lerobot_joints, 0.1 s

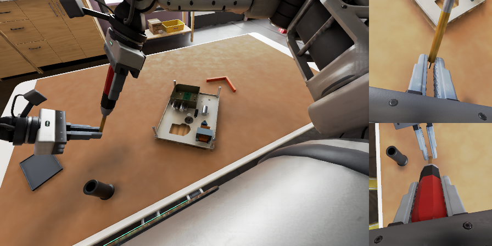R joints 103 31 -94 101 -62 59 -30, 416 26 1035, -5 58 -81, 100 9 0, 31. L joints 64 63 -76 112 -70 51 -50, 408 127 912, 6 -72 -69, -100 -9 0, 11. Torso joints 386. Base. Head -25 54. Camera 106 -31 1249, 53 -25 -81, -42 -91 0
{"right_j1.pos": 102.7, "right_j2.pos": 31.2, "right_j3.pos": -93.5, "right_j4.pos": 101.4, "right_j5.pos": -62.0, "right_j6.pos": 58.7, "right_j7.pos": -29.9, "right_grip.pos": 28, "left_j1.pos": 64.4, "left_j2.pos": 63.1, "left_j3.pos": -75.5, "left_j4.pos": 112.5, "left_j5.pos": -69.9, "left_j6.pos": 51.3, "left_j7.pos": -49.6, "left_grip.pos": 10, "t1.pos": 385.7, "forward.pos": 0.0, "left.pos": 0.0, "turn_left.pos": 0.0, "pan.pos": -25.1, "tilt.pos": 54.1}

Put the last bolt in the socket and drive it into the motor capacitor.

{"right_j1.pos": 102.8, "right_j2.pos": 31.5, "right_j3.pos": -93.4, "right_j4.pos": 101.5, "right_j5.pos": -61.8, "right_j6.pos": 58.8, "right_j7.pos": -30.0, "right_grip.pos": 0, "left_j1.pos": 64.5, "left_j2.pos": 63.2, "left_j3.pos": -75.4, "left_j4.pos": 112.4, "left_j5.pos": -69.7, "left_j6.pos": 51.5, "left_j7.pos": -49.8, "left_grip.pos": 13, "t1.pos": 385.8, "forward.pos": 0.1, "left.pos": 0.0, "turn_left.pos": 0.0, "pan.pos": -24.9, "tilt.pos": 54.1}
